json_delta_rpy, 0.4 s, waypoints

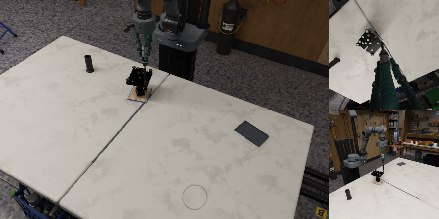R 543 86 313, -1 0 -100, -14 99 1, 32. Base. Camera 1547 648 1098, -65 -29 -71, -44 90 4

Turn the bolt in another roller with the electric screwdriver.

{"arm": {"position": {"x": -0.1, "y": -0.1, "z": -6.7}, "rotation": {"roll": 0.0, "pitch": -0.2, "yaw": 0.0}, "grip": 0.00}, "base": {"forward": 0.1, "left": 0.2, "turn_left": 0.0}}
